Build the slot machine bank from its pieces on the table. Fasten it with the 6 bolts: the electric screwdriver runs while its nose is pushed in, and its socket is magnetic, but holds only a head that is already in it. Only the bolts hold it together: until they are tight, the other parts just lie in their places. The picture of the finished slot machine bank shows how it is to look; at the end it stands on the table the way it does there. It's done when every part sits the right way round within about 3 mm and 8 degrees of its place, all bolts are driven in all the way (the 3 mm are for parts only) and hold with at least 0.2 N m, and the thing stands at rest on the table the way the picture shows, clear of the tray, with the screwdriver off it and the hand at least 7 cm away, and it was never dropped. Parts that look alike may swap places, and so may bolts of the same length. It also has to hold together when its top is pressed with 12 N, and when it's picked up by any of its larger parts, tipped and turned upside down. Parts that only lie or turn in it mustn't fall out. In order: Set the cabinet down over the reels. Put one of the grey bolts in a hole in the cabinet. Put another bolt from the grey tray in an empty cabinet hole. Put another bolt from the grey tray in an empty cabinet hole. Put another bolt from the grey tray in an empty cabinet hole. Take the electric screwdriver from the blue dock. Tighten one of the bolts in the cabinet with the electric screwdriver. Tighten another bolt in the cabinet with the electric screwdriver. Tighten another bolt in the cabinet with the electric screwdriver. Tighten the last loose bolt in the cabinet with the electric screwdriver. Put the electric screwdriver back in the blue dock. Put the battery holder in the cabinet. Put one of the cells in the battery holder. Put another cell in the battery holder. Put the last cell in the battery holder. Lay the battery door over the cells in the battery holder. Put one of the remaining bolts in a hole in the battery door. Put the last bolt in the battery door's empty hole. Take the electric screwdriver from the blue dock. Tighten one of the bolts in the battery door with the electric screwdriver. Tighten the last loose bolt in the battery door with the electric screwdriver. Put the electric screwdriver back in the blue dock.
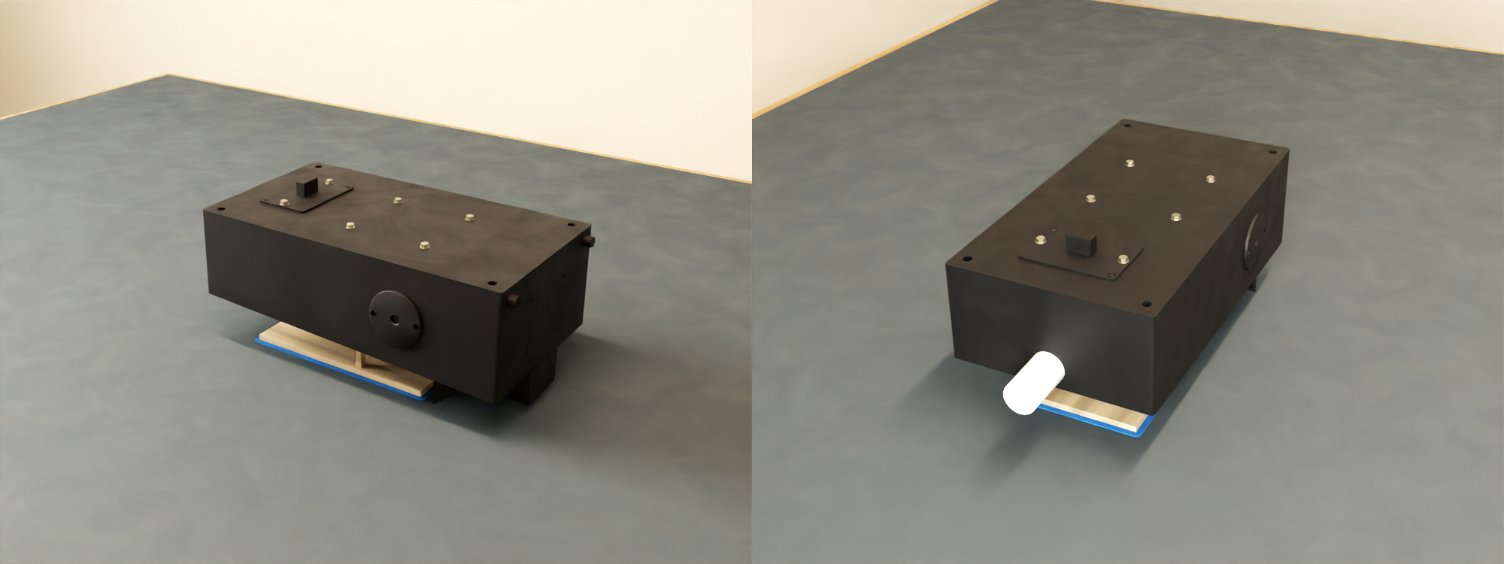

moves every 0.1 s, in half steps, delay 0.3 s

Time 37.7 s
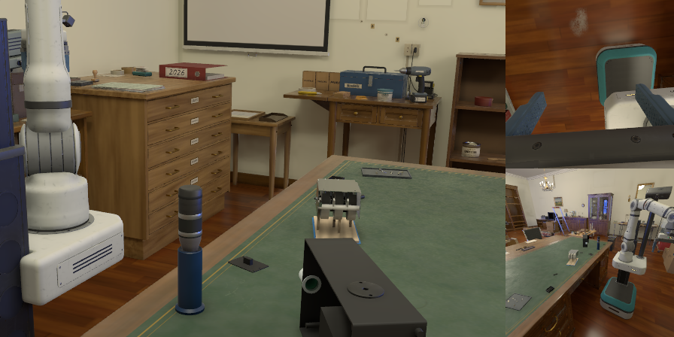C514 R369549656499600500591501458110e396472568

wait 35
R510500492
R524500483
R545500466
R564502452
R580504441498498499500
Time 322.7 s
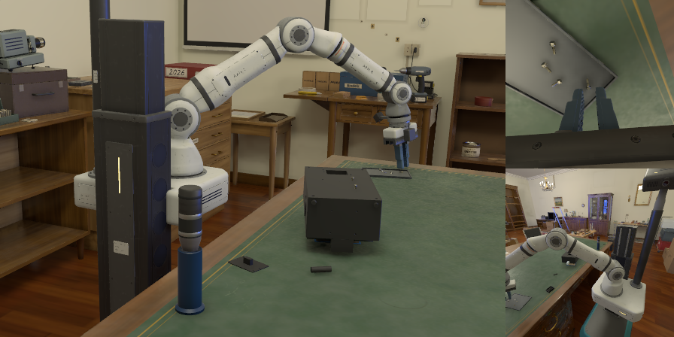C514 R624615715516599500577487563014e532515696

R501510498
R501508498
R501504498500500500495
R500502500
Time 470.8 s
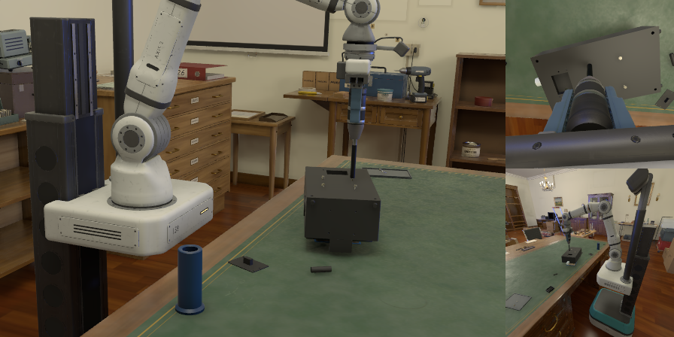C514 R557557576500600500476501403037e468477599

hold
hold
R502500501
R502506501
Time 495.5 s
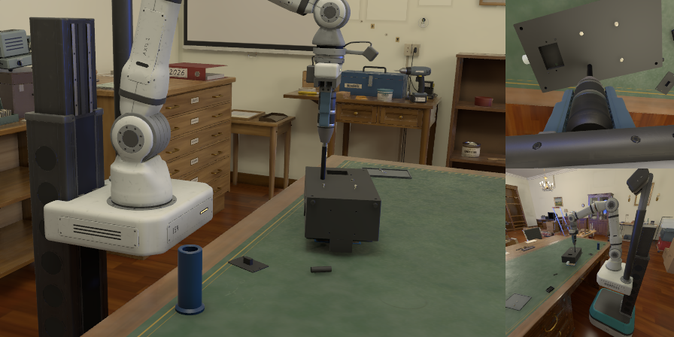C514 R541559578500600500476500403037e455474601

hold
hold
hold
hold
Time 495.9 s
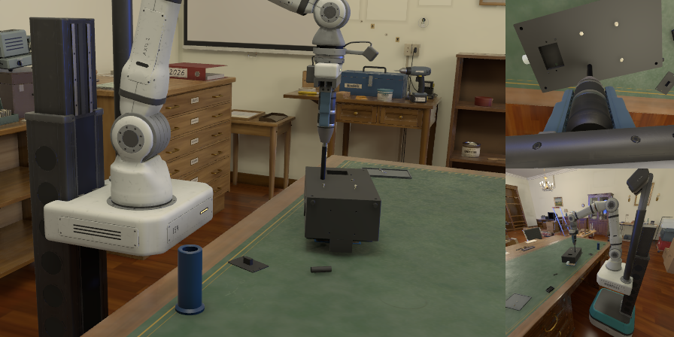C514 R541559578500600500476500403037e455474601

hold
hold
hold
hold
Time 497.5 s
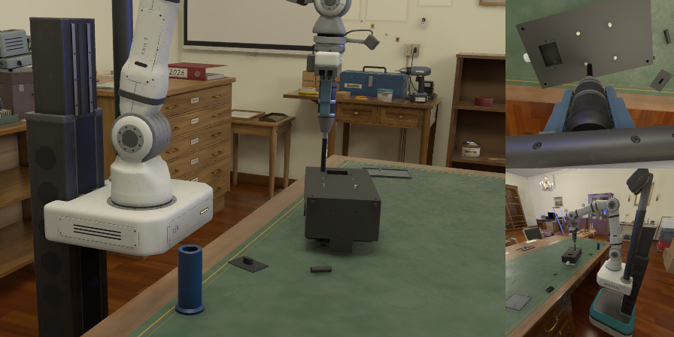C514 R541553574499600501476500403037e454474601

R501500477
R501498488
hold
hold
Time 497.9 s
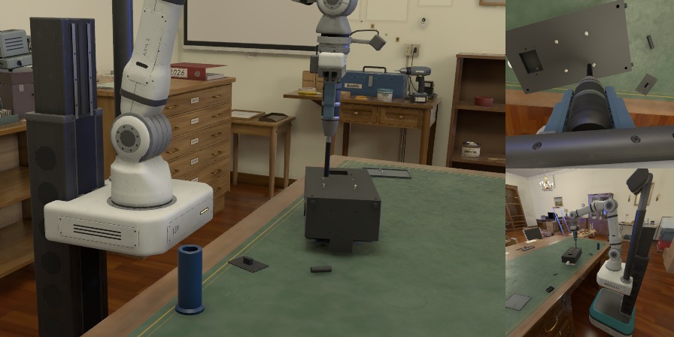C514 R541553563499600501476501403037e457475598

hold
hold
hold
hold
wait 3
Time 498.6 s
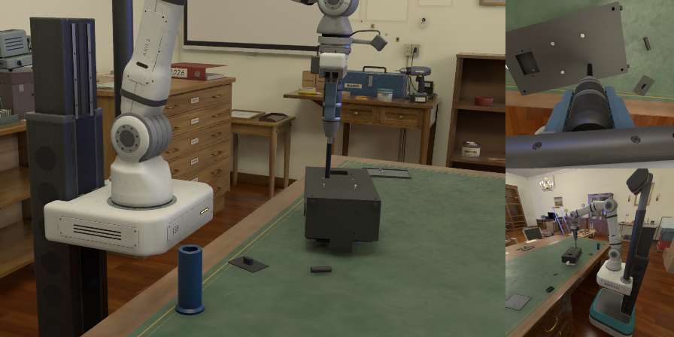C514 R541553561499600501476500403037e458475597

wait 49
R494500501
R490504500
R490508500
R493510500
R496508499
R497504501
R500500500
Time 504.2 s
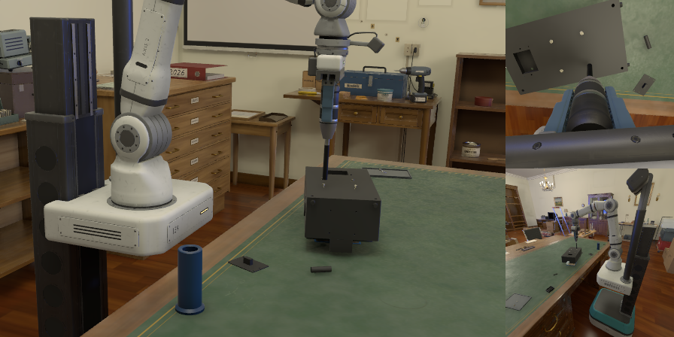C514 R540555561499600501476500403037e457474598

R500500500
hold
R500500500
hold
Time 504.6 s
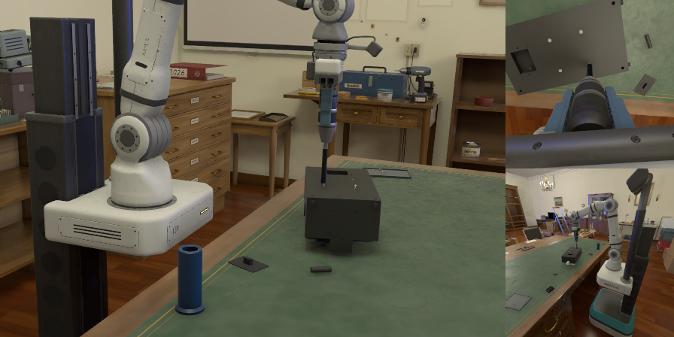C514 R539556561499600501476500403037e457474598

hold
hold
hold
hold
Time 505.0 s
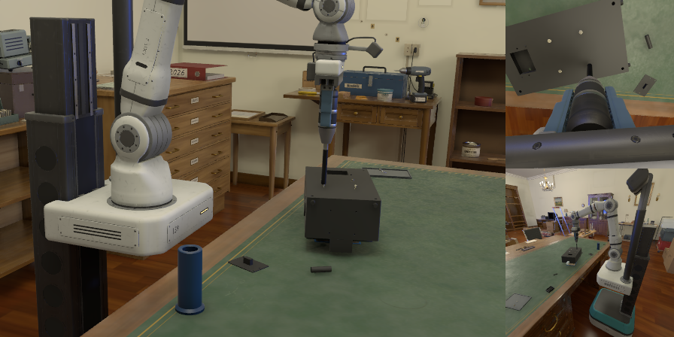C514 R539557561499600501476500403037e457474598

hold
hold
hold
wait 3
R500502500
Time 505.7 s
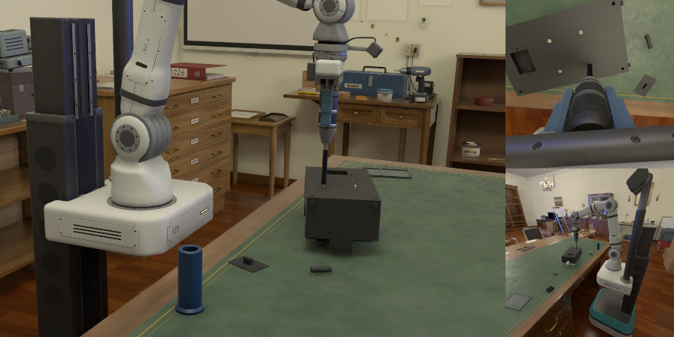C514 R539557561499600501476500403037e457474598

R503506499
R503510499
R500508500
hold
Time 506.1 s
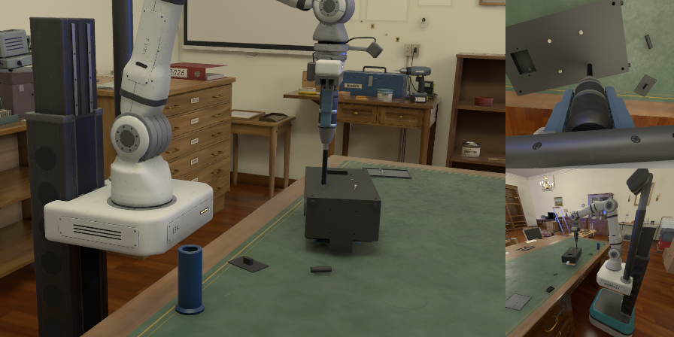C514 R539557561500600501476501403037e457474598

R500506500
R500506500
R498506499
R499506497
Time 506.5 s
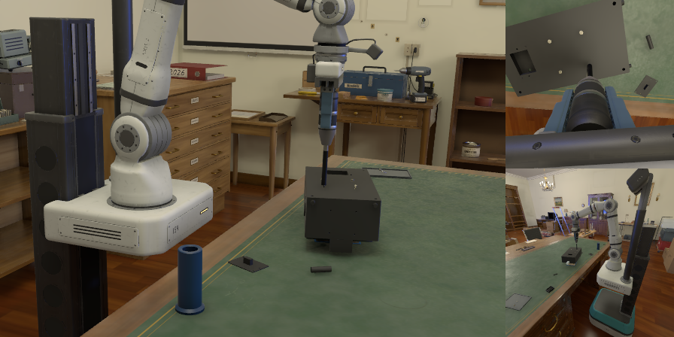C514 R539558561500600501476501403037e457475597

hold
R501508498
hold
hold
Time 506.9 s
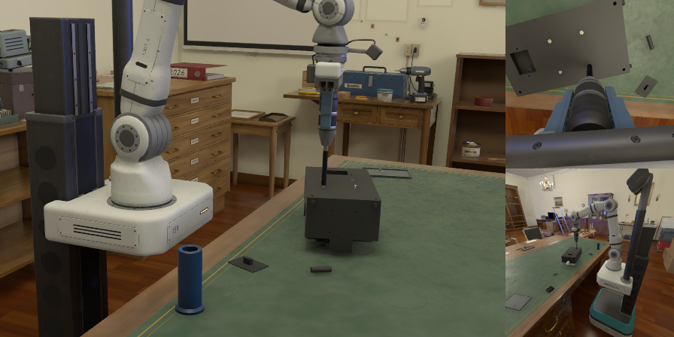C514 R539558561500600501477501403037e457475597

hold
hold
R498508499
hold
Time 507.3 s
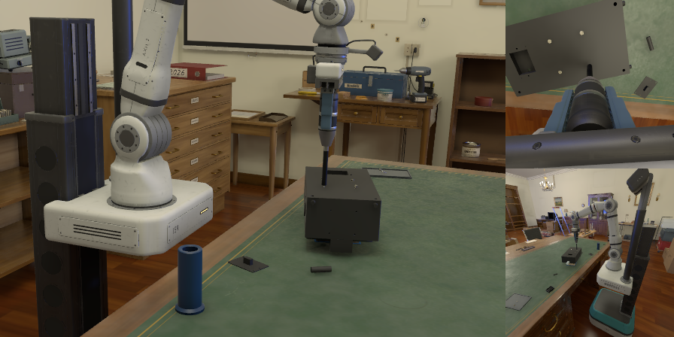C514 R540558561500600501477501403037e458475597

hold
R500508500
hold
hold
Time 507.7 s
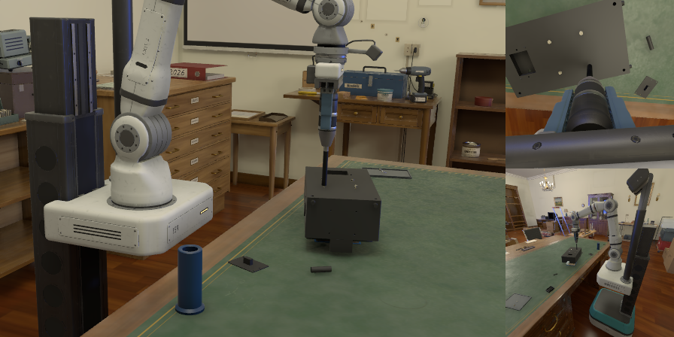C514 R539558561500600501476501403037e457475597

R498508499
hold
hold
R500508500
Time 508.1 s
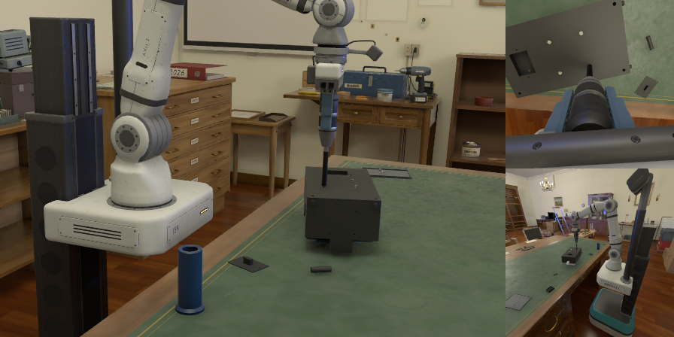C514 R540558561500600501476501403037e458475597

hold
hold
hold
R498508499
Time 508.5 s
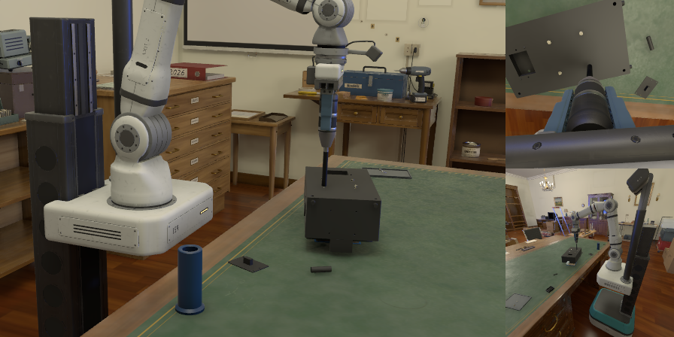C514 R540559561500600501476501403037e458475597

hold
R498508499
hold
hold
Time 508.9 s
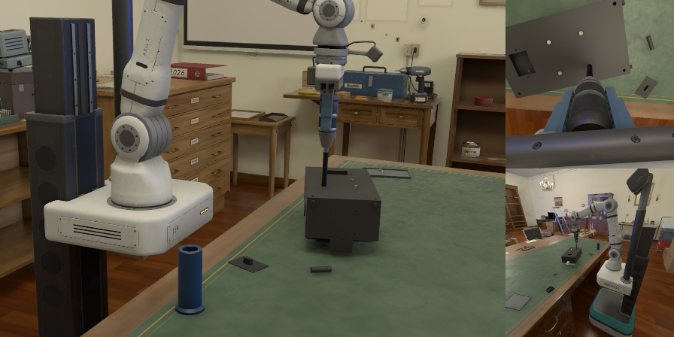C514 R540559561500600501476501403037e458475597

hold
R500508500
hold
hold
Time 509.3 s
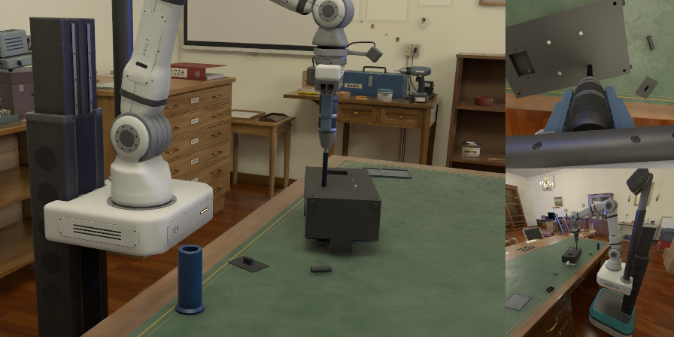C514 R539559561500600501476501403037e458475597

R498508499
R498508499
hold
hold
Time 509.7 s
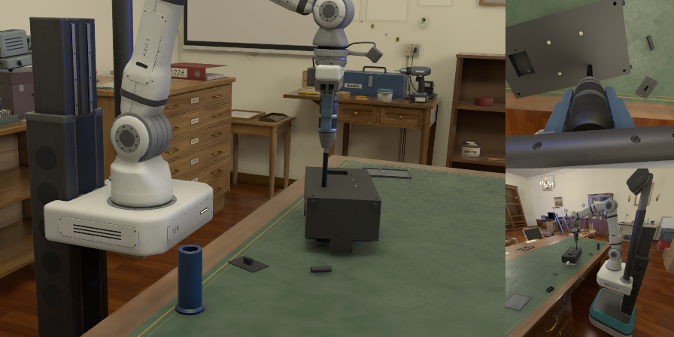C514 R540559561500600501476501403037e458475597

hold
R498508499
hold
hold
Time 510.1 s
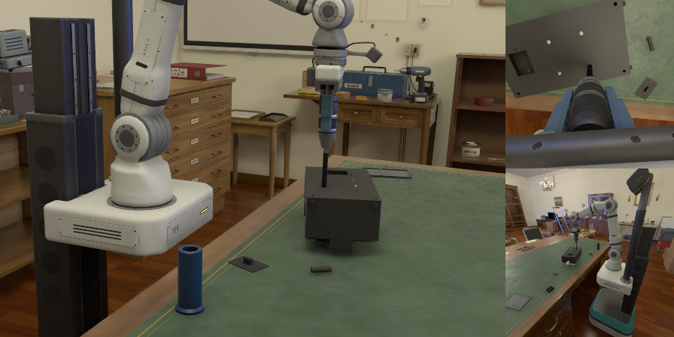C514 R540559561500600501477501403037e458475597

hold
hold
hold
hold
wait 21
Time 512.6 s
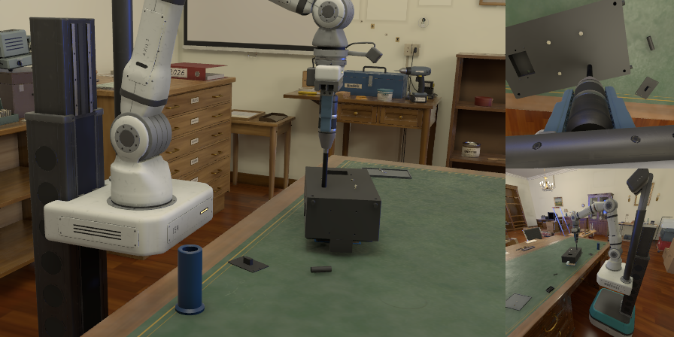C514 R540559561500600501476501403037e458475597

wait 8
R500506500
R498496499
R501484498
R504472498
R516464499
R543474498
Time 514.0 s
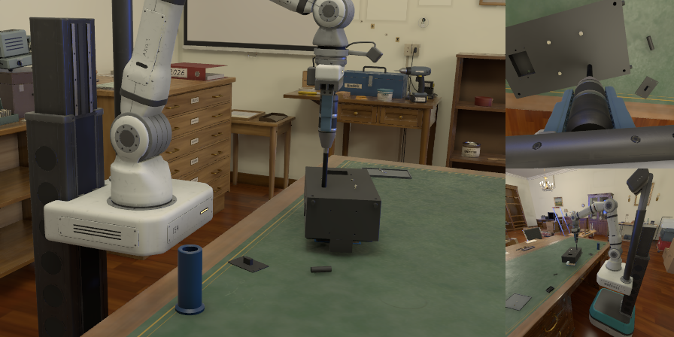C514 R540559561500600501476501403037e458475597

R566490496
R569500494
R557502495
R541502497
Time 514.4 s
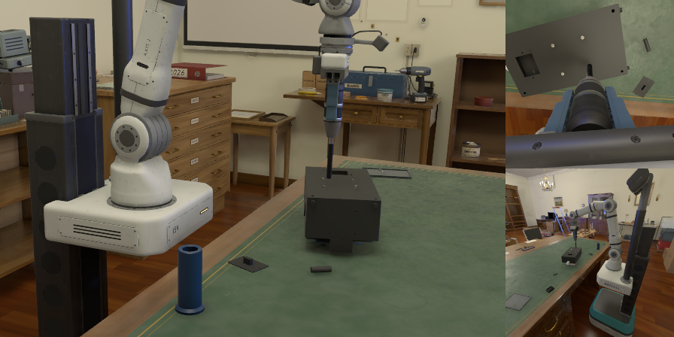C514 R544553561499600501476500403037e460475596

R527502499
R513500499
hold
hold
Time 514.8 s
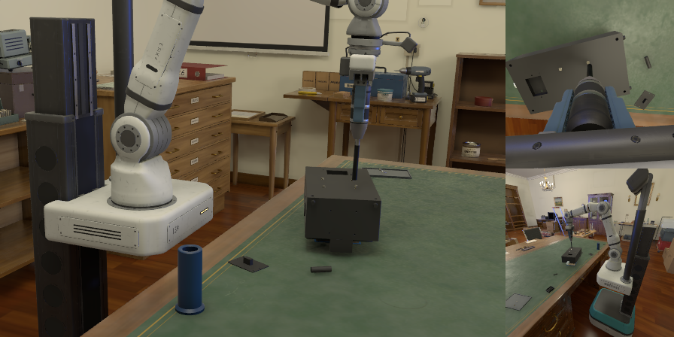C514 R557554559499600501476500403037e472479593

hold
hold
hold
hold
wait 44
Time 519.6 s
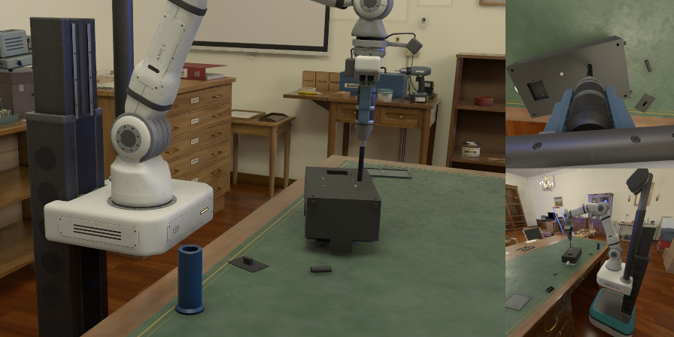C514 R558554559499600501476500403037e473480592

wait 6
R496500502
R491504503
R491506503
R494504501
R497504501
hold
R500500500
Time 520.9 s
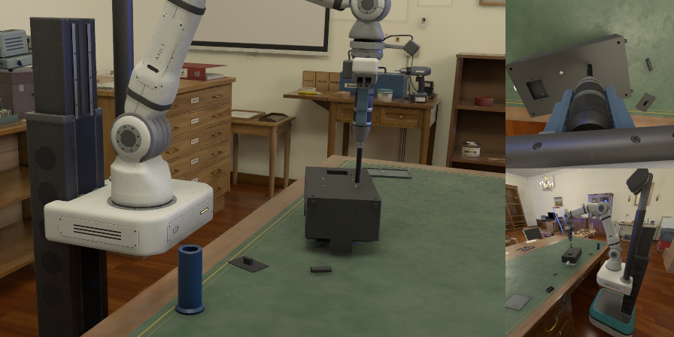C514 R557555560499600501476500403037e472479593

R500500500
R500502500
hold
R500502500
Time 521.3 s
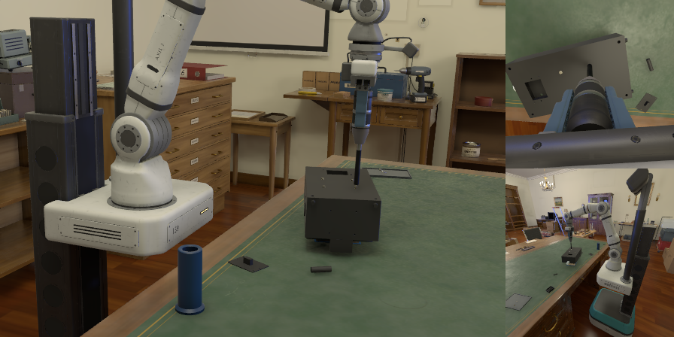C514 R556556560499600501476500403037e472479593

hold
R500502500
hold
R497502501
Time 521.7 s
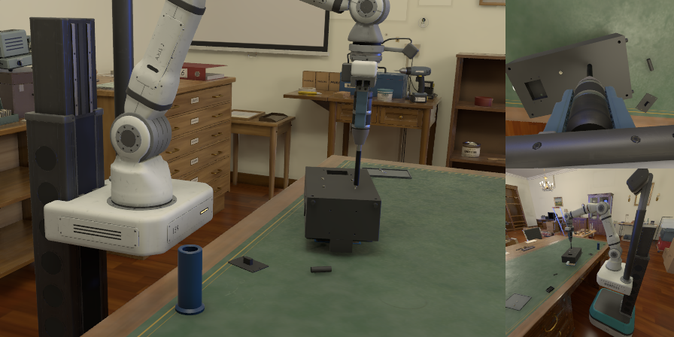C514 R556557560499600501476501403037e472479593

hold
R497502501
hold
hold
